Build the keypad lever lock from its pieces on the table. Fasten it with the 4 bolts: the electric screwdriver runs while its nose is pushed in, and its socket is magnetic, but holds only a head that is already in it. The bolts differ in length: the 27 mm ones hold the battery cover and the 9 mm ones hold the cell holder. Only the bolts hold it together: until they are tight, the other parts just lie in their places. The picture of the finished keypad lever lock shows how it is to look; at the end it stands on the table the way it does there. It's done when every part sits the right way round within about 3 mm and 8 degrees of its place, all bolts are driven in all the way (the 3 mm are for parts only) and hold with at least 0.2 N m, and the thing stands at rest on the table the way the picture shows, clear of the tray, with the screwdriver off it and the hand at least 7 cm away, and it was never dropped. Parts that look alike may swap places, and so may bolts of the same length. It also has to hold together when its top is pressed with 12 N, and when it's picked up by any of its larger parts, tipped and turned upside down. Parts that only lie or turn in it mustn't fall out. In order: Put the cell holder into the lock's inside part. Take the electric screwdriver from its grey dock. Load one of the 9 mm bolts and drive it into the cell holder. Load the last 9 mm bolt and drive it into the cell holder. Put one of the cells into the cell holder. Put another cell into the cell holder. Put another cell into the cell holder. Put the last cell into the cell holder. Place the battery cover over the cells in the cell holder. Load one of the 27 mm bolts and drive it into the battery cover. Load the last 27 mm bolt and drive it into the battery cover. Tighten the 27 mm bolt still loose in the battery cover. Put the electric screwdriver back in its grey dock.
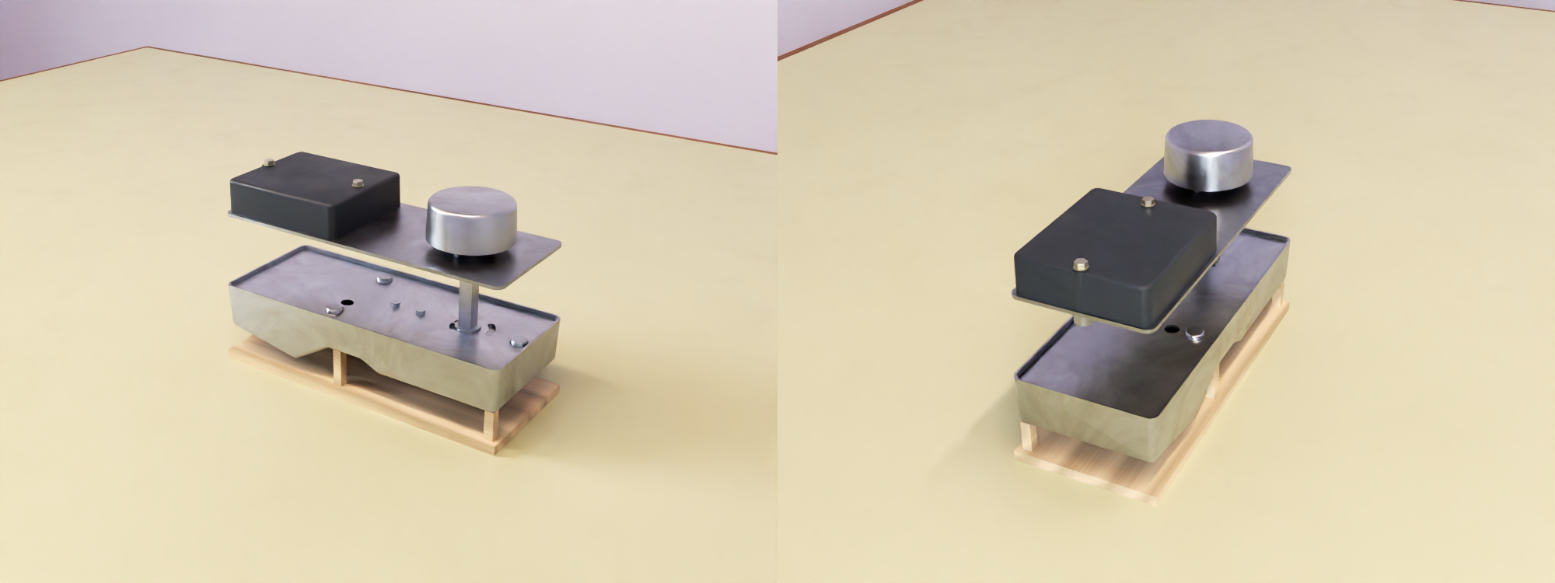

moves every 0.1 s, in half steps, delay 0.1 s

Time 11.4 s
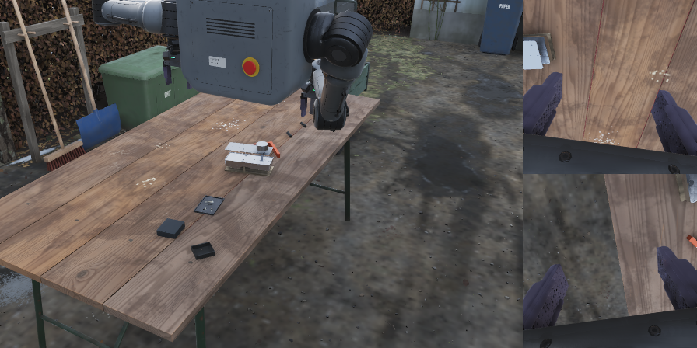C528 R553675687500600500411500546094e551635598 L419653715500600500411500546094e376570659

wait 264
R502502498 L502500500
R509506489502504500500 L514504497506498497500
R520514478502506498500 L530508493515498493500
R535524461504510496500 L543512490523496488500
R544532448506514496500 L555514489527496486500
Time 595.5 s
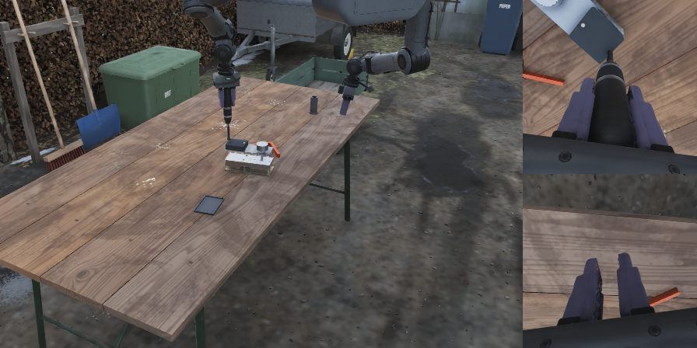C528 R590698755483598503480500402020e635615680 L466672710500600501405501468033e450561650

L500494502
hold
hold
L500502500
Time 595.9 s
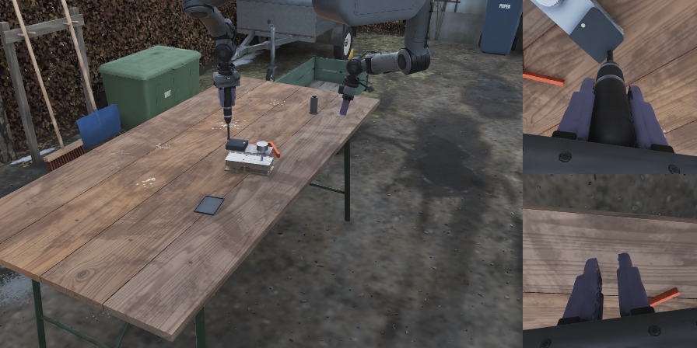C528 R590698755483598503480500402020e635615680 L466671710500600501405500468033e450561650

L500504500
L500504500
L500506500
L500508500
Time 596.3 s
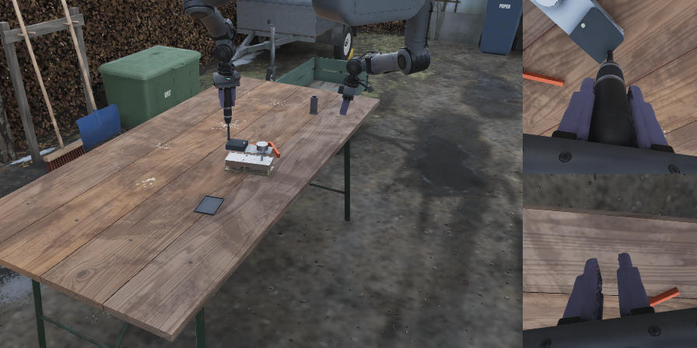C528 R590698755483598503480500402020e635615680 L466672710500600500405500468033e450561650

L500508500
hold
L500504498
L500500498
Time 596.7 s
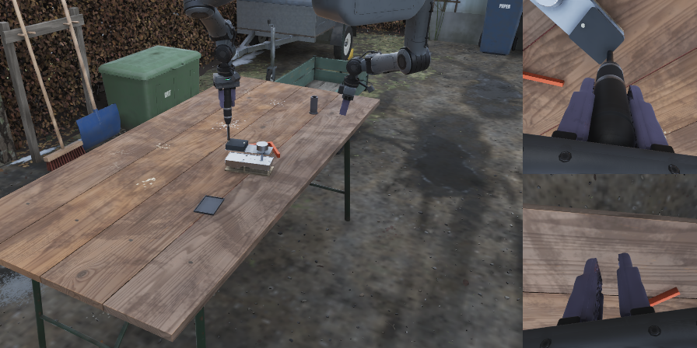C528 R590698755483598503480500402020e635615680 L466672710501600500405501468033e450562651

hold
L500498502
hold
hold
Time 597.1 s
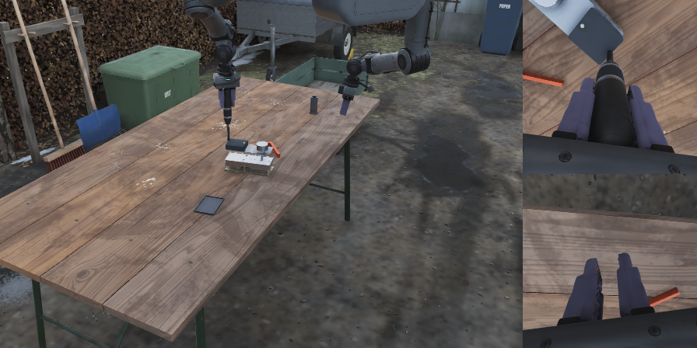C528 R590698755483598503480500402020e635615680 L466672710500600500405500468033e450562650

hold
hold
hold
hold
L500500500
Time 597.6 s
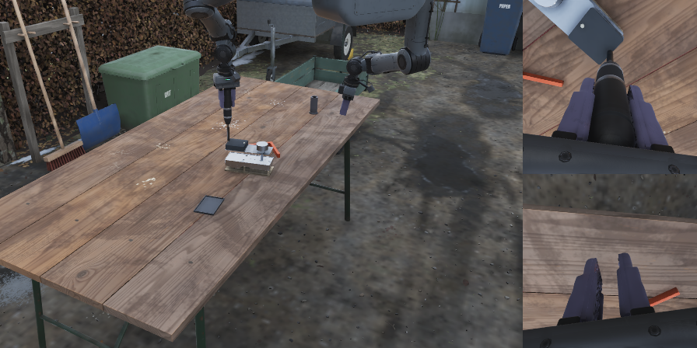C528 R590698755483598503480500402020e635615680 L466672710500600500405500468033e450562650

L500502500
L500506500
L500508500
L502508500
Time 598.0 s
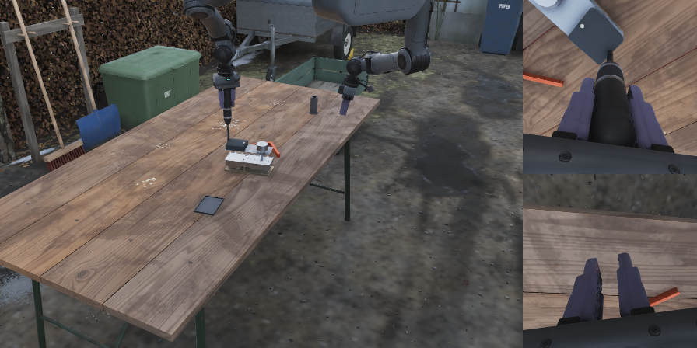C528 R590698755483598503480500402020e635615680 L466673710500600500405500468033e450562650

L502508500
hold
hold
L500506500
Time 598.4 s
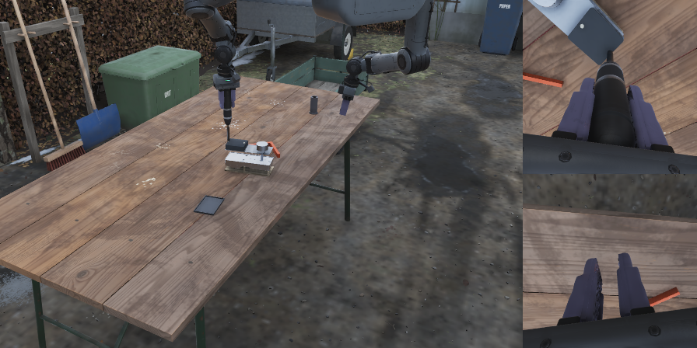C528 R590698755483598503480500402020e635615680 L466673710500600500405500468033e451562651

hold
hold
hold
L502508498
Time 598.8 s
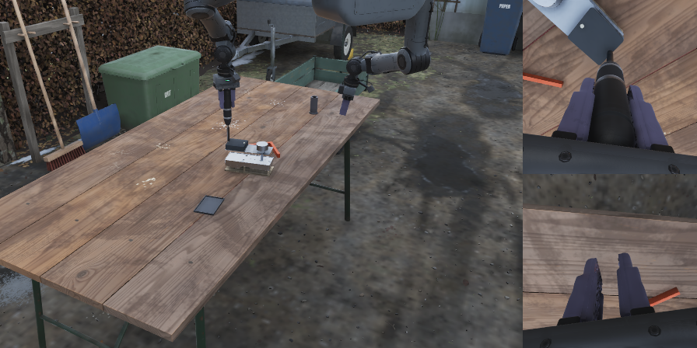C528 R590698755483598503480500402020e635615680 L466673710500600500405500468033e451562651

hold
hold
hold
hold
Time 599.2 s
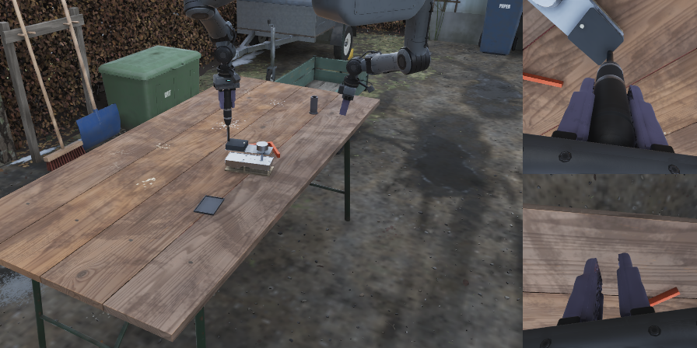C528 R590698755483598503480500402020e635615680 L466673710500600500405500468033e451562650

hold
hold
hold
L500508500
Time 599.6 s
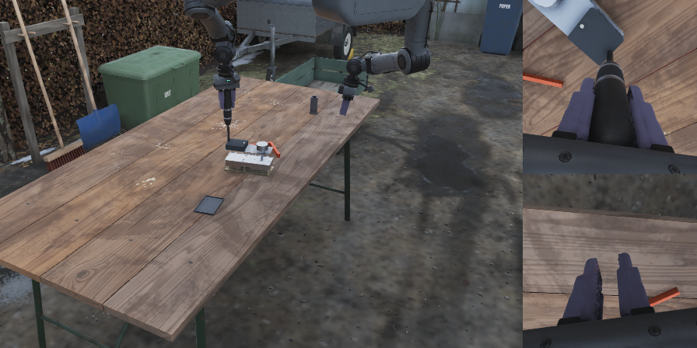C528 R590698755483598503480500402020e635615680 L466674710500600500405500468033e451562650

hold
L502506500
hold
hold
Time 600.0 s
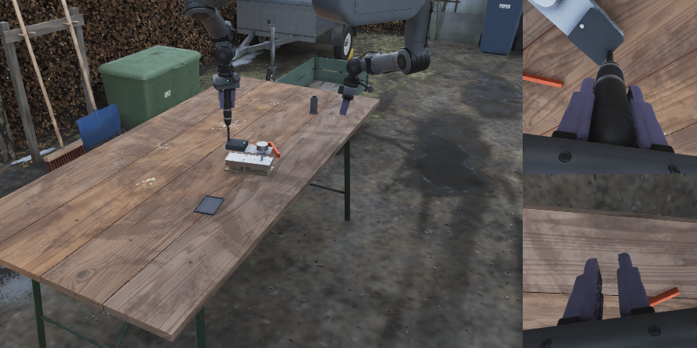C528 R590698755483598503480500402020e635615680 L466674710500600500405500468033e451563651

hold
hold
hold
L502508500
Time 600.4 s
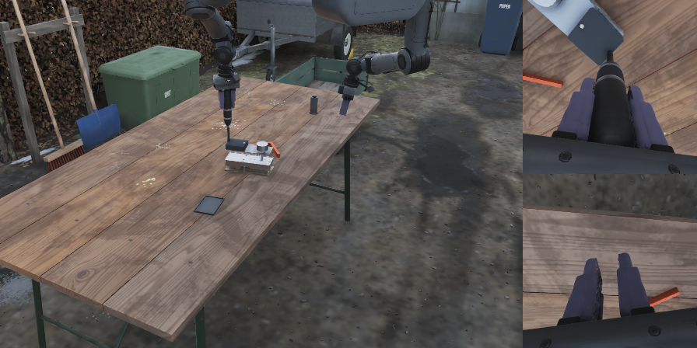C528 R590698755483598503480500402020e635615680 L466674710500600500405500468033e451563651

hold
hold
hold
hold
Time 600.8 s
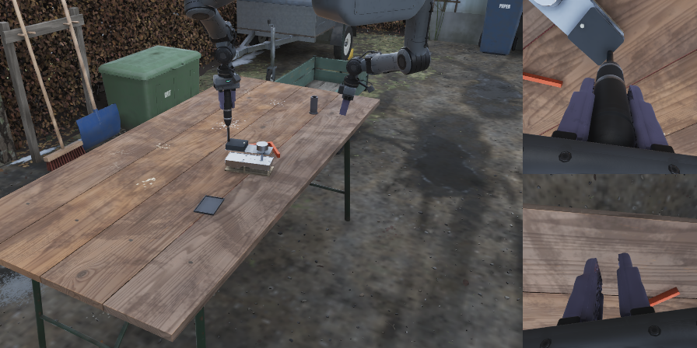C528 R590698755483598503480500402020e635615680 L466674710500600500406500467033e451563651

hold
hold
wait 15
L500508498
hold
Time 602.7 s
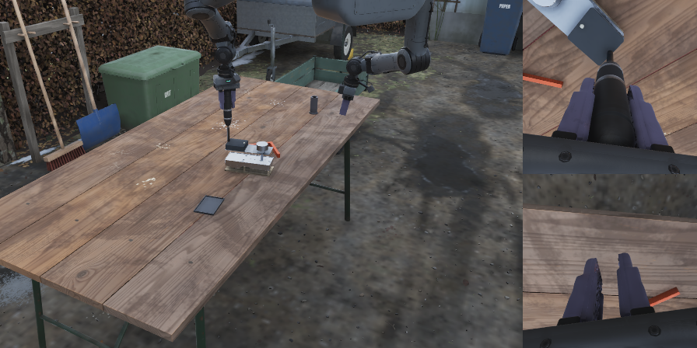C528 R590698755483598503480500402020e635615680 L466674710500600500405500468033e451563651

hold
hold
hold
hold
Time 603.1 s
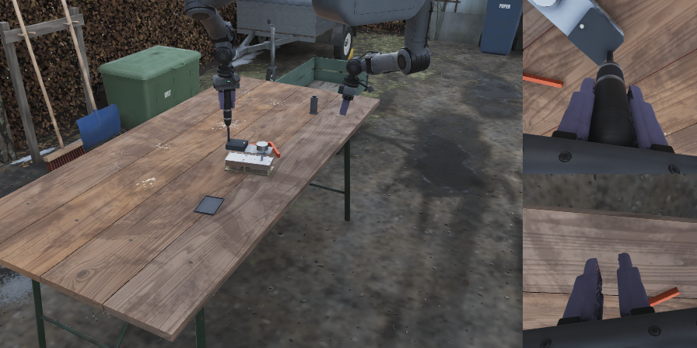C528 R590698755483598503480500402020e635615680 L466674710500600500405501468033e451563651

hold
hold
hold
hold
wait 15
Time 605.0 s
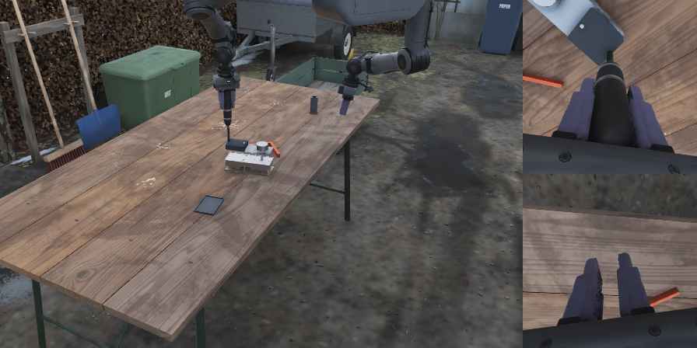C528 R590698755483598503480500402020e635615680 L466674710501600500405501468033e451563651

hold
hold
hold
hold
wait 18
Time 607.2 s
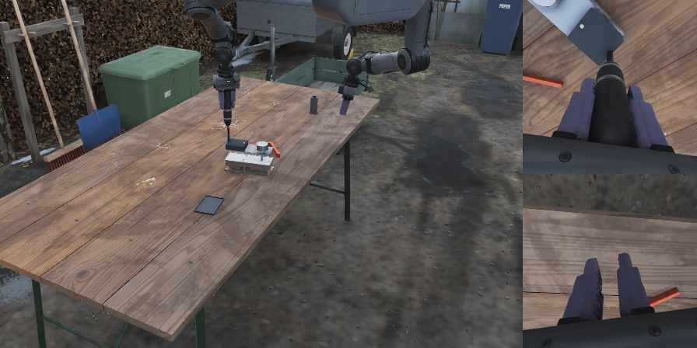C528 R590698755483598503480500402020e635615680 L466674710501600500405501468033e451563651

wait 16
L502498500
L502482498
L497470494
L487460489500498500500e481472484
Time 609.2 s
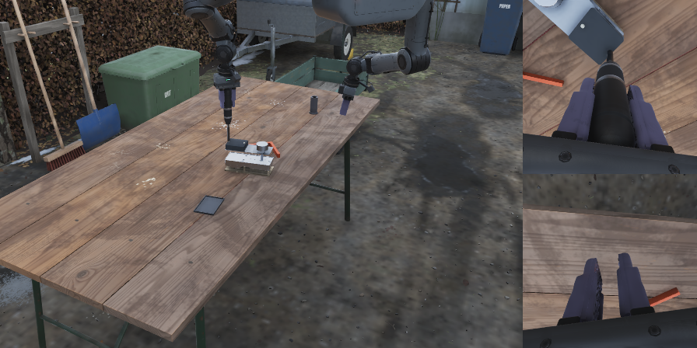C528 R591698755483598503480500402020e635615680 L466672709500600501405500468033e450562650

L472464478502494502500
L457480462504492502500
L443492445504490502500
L432492438506488501500
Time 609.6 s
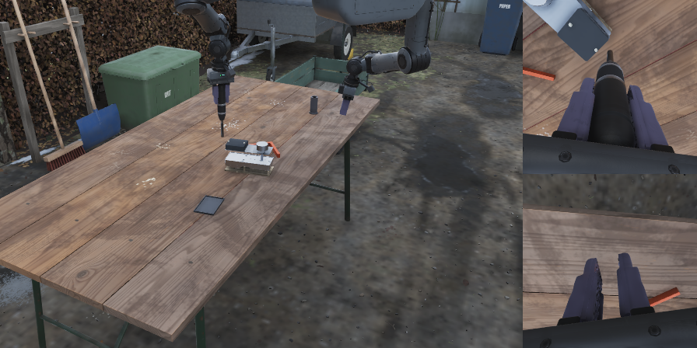C528 R591698755483598503480500402020e635615680 L459666703499600503407500464033e445557643

L430490436506488501500e467478423
L432490434504488502500
L434488435502488502500
L432488432502486502500
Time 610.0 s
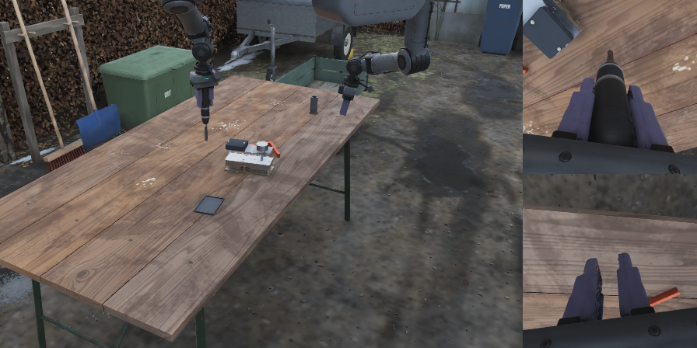C528 R590698755483598503480500402020e635616680 L444664688497600506411500455033e438553626

L432486432502486502500
L432486432502488502500
L432486434502488502500e495476438
L430488430502486502500
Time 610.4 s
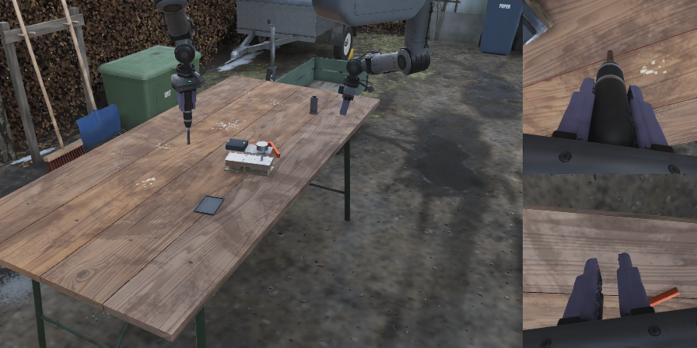C528 R590698755483598503480500402020e635615680 L429662673495600508415500447033e435549610

L430486430502486500500
L434486429500486500500
L434486433498486500500
L436488435498486498500
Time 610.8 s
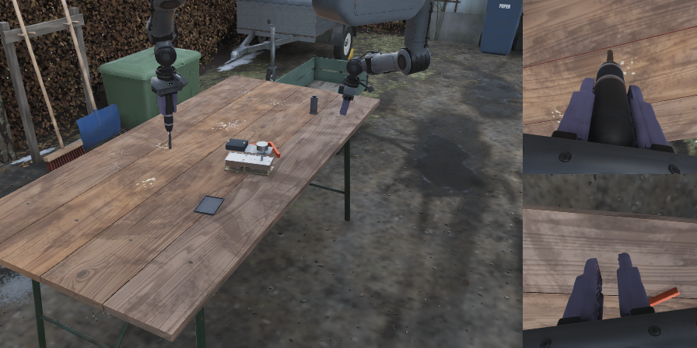C528 R591698755483598503480499402020e635615680 L413659656494600508422500437033e436544595

L436486433498486498500
L434484427496486498500
L434484427496486498500
L434486431498486498500
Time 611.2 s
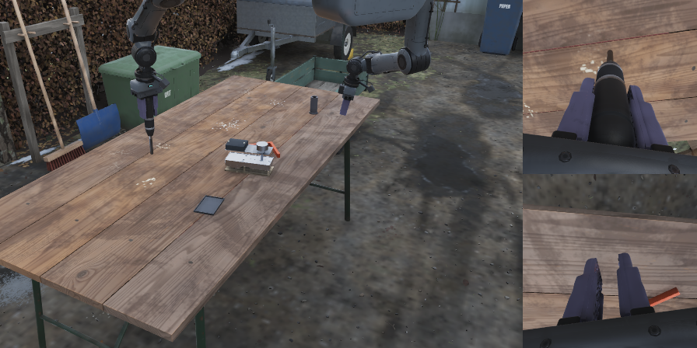C528 R590698755483598503480500402020e635615680 L398656641496600505430500429033e436542589

L436488433496486496500
L436486433496486496500e499496506
Re500500500 L441486439496488498500
L449488444496490498500
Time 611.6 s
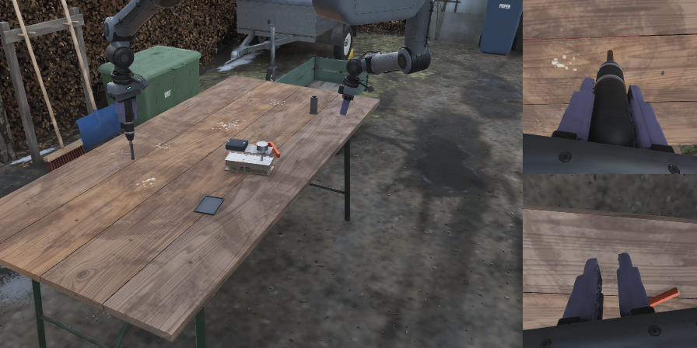C528 R591698755483598503480500402020e636615680 L386654628498600502436501423033e436542589

L464490459498492496500
L476490474498494498500
L487494487
L496496494
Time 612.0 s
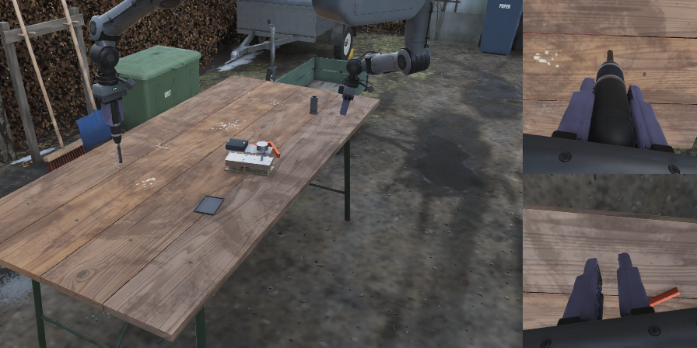C528 R590698755483598503480500402020e635615680 L379652620500600500441500420033e436543591

hold
hold
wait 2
B500501498
B500503494
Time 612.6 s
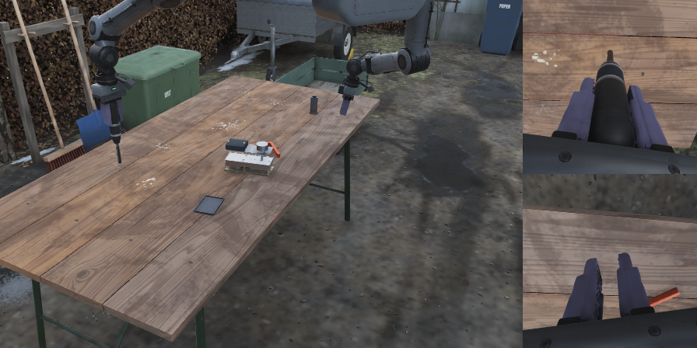C528 R591698755483598503480500402020e635615680 L379652619499600500441500420033e436543591

L500498500500500498500 B500505488
B500508483
B500511478
B500513473
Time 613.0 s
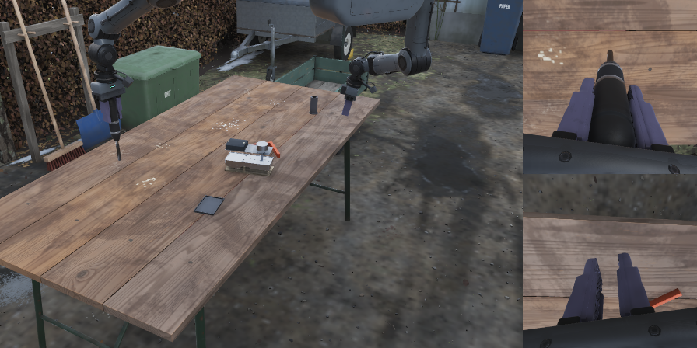C528 R593698754483598504476500403020e635615677 L377652626500600500437500422033e433543595

B500515468
B500517463
B500519458
B501521454
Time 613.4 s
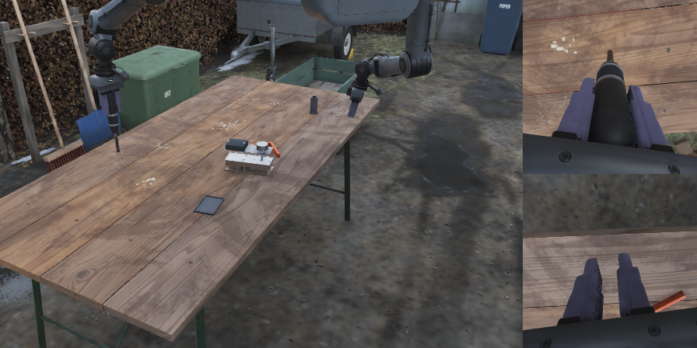C528 R600698748483598505466500406020e634615668 L371652644500600500430500429033e425543606

B501523450
B501526445
B500528441
B501529438
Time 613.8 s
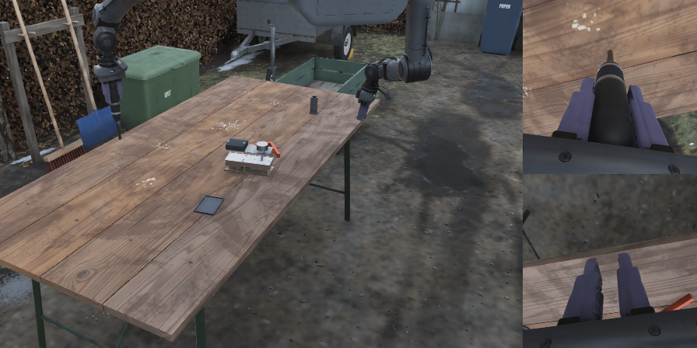C528 R609698738485598508452499412020e630615655 L366652672500600500419500441033e414543626

B501530435
B501532431
B501533428
B502535425
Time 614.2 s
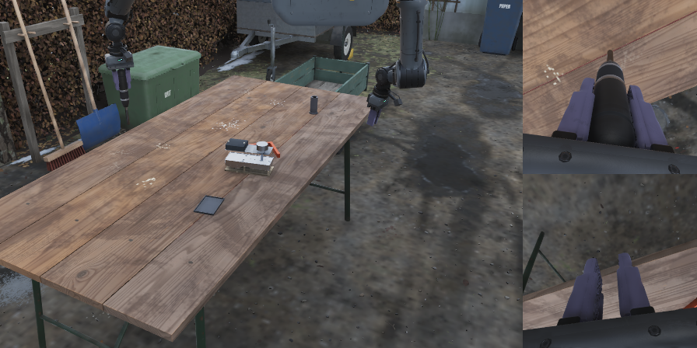C528 R618698724486598511435499424020e621615638 L367652708500600500409500459033e404544653

B502536423
B502537421
B502537419
B502538417
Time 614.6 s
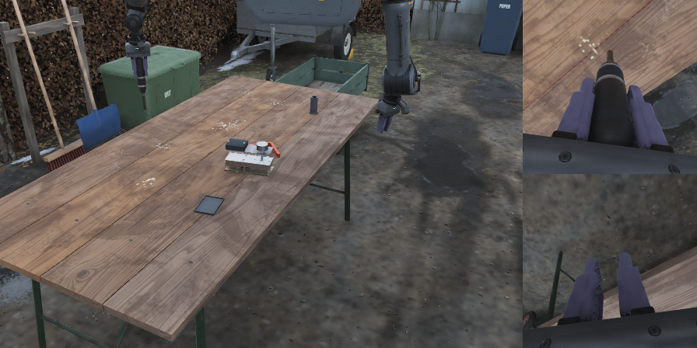C528 R624698705489598514419499442020e608615622 L377652750500600500402500482033e399544687

B502539416
B502539416
B502539415
B503540414
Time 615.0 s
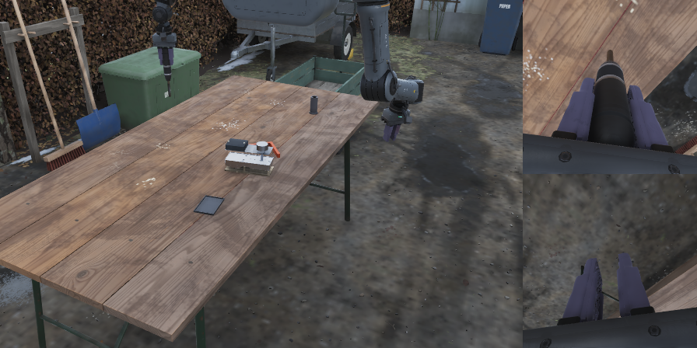C528 R626698684493598516407499464020e589615608 L398652791500600500400500507033e404544723

B503540415
B502539415
B502539416
B502538417
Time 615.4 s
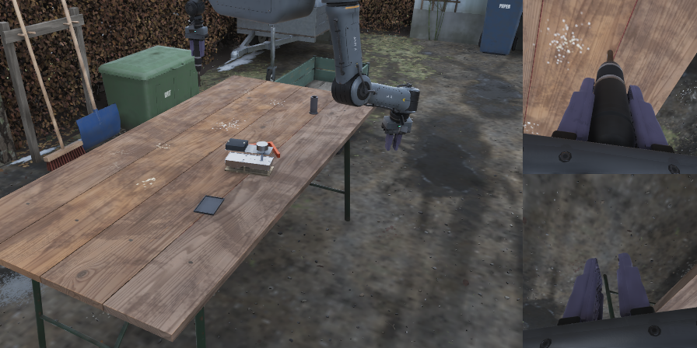C528 R622698663498598517401499490020e566615599 L430652825500600500406500533033e418544759

B502538419
B502537420
B502536422
B502535424
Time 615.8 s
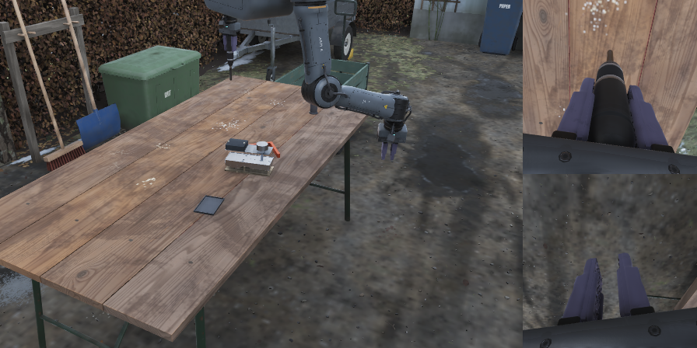C528 R614698645502598517401499515020e544615596 L467652849500600500417500555033e440544788

B501534427
B501532430
B501531434
B501529437
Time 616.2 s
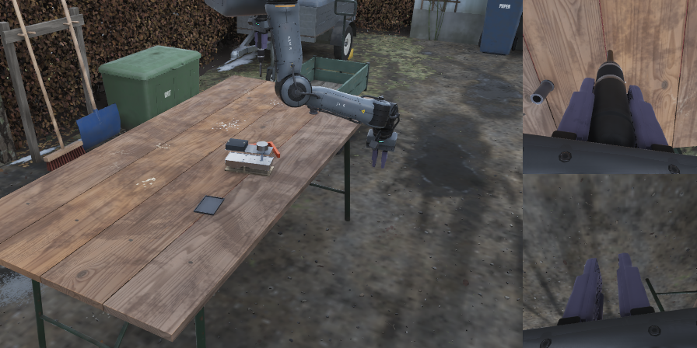C528 R602698630506598516407499536020e523615598 L505652862500600500431500572033e465544809

B501528440
B501526444
B501524448
B500522453
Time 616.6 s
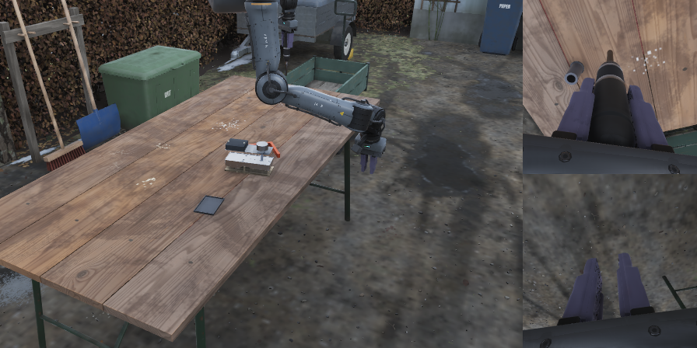C528 R591698621509598515415499552020e507615604 L536652866500600500445500583033e488544821

B500520458
B500517462
B500515466
B500513471
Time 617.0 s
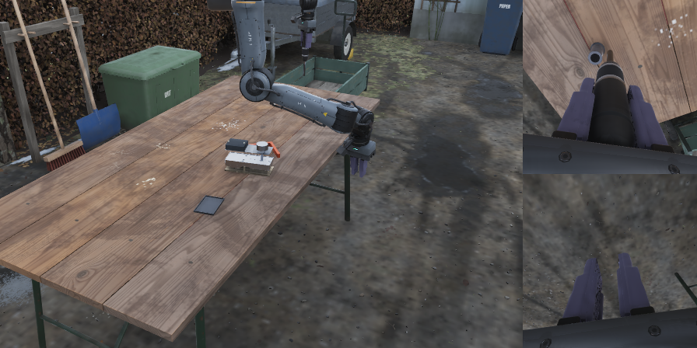C528 R583698616511598514422500563020e496615610 L559652866500600500456500590033e506544827

B500511477
B500509482
B500506487
B500504492
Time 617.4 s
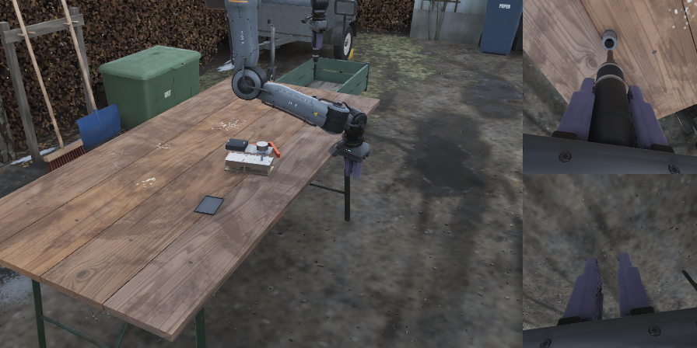C528 R578698613511598513426500568020e490615613 L571652864500600500462500592033e517543830

hold
hold
hold
hold
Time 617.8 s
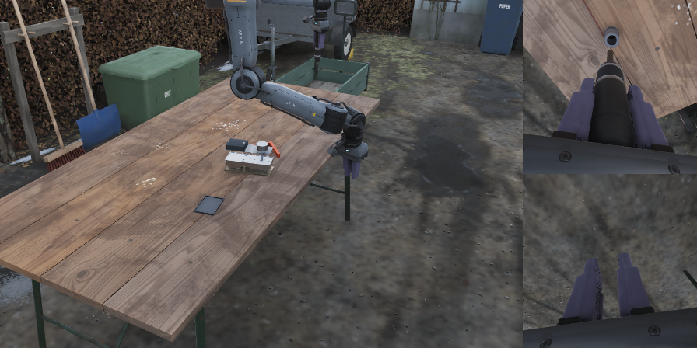C528 R577698613512598513427500568020e489615614 L572652864500600500463500593033e519543830

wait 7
R500502500 L500500500
R500512500e500512500 L500508500
R500526500e500528500 L500524500e500528500
R500540502e500544502 L500540502e500542500
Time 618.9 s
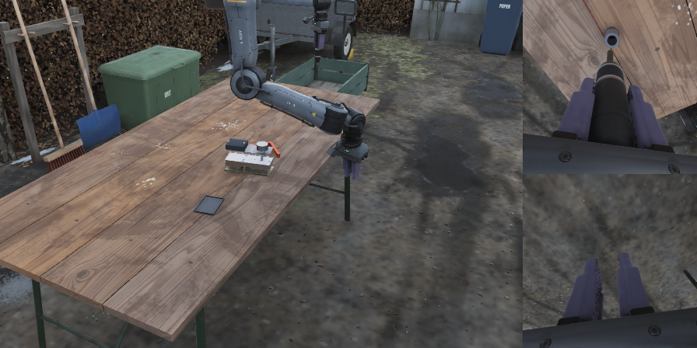C528 R577699613512598513427500568020e489616614 L572653864500600500463500593033e519544830

R500550500e500554502 L500548502e500552500
R500558502e500562500 L500554500e498558502
R500558502e500566498 L500556500e498558502
R502554500e500568498 L500552502e498554502
